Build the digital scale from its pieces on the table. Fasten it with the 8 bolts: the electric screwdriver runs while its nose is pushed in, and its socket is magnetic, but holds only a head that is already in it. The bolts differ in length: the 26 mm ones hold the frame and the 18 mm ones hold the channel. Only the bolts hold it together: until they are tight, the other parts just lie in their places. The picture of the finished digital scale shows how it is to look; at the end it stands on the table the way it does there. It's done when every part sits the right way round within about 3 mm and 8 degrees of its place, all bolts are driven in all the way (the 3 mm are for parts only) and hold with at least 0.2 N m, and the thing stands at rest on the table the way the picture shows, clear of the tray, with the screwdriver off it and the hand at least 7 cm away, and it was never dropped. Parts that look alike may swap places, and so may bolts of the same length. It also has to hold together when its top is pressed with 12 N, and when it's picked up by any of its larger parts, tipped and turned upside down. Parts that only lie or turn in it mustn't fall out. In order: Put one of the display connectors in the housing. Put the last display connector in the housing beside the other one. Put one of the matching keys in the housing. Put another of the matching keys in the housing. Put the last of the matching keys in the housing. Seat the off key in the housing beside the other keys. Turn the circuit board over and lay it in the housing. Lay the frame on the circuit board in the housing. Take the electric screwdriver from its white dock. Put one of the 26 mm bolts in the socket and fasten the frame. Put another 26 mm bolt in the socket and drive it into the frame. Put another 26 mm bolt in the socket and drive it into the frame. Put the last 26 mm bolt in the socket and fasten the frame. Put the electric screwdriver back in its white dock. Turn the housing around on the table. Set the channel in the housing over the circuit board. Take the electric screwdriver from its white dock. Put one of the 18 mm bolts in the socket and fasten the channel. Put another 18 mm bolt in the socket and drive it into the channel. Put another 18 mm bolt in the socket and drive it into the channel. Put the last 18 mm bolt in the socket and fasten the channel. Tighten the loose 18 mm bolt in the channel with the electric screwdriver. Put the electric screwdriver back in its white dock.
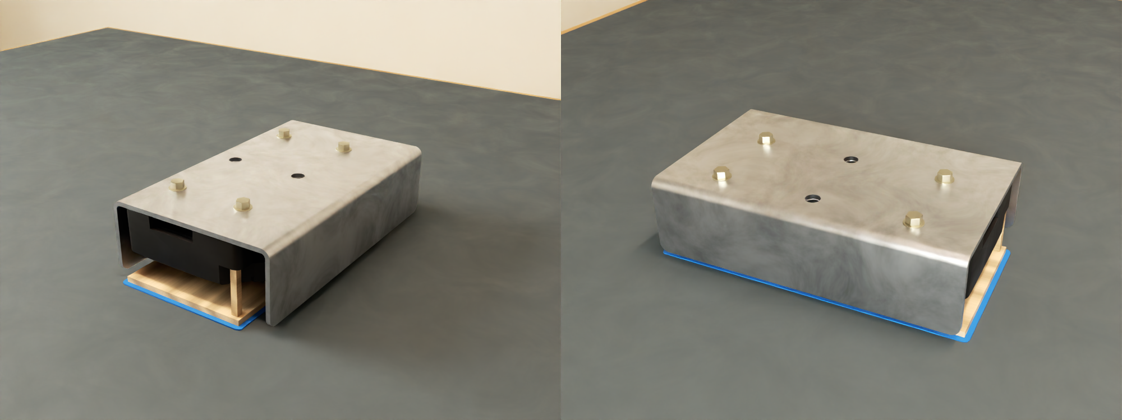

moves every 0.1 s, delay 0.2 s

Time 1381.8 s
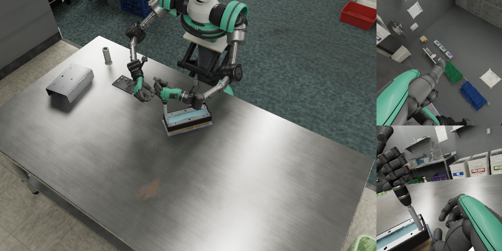C551 R456807547572552454457481412006t518532606i518563608m506543574r490540566l479539560e423797674 L466769544444491583581517556000t566405579i522457575m505458574r489462572l471457573e559797584

hold
L500506499
hold
hold
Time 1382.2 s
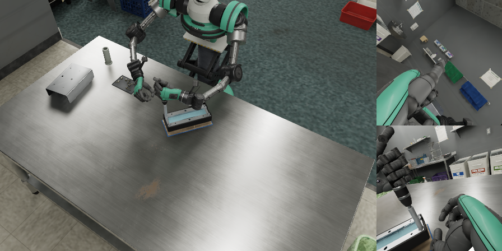C551 R456807547572552454457481412006t518532606i518563608m507543574r490540566l479539560e423797674 L466769544444492583581517556000t566405579i522457575m505458574r489462572l471457573e559797584

L500506499
hold
hold
L500506499
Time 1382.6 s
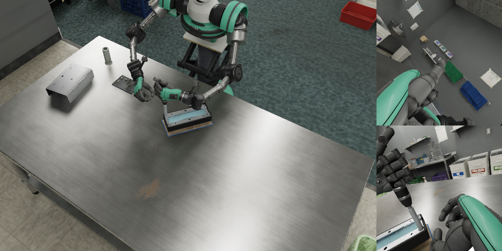C551 R456807547572552454457481412006t518532606i518563608m507543574r490540566l479539560e422797674 L466770544444492583581517556000t566405579i522457575m505458574r489462572l471457573e560797584

hold
hold
L500506498
hold
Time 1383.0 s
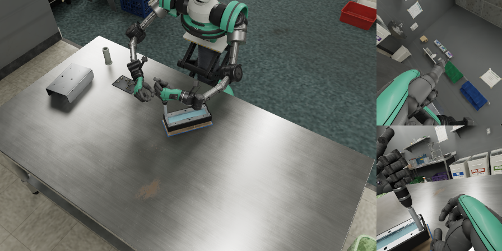C551 R456807547572552454457481412006t518532606i518563608m507543574r490540566l479539560e422797674 L466770544444492583581517556000t566405579i522457575m505458574r489462572l471457573e560797584

L499506499
hold
L500506499
L500507499
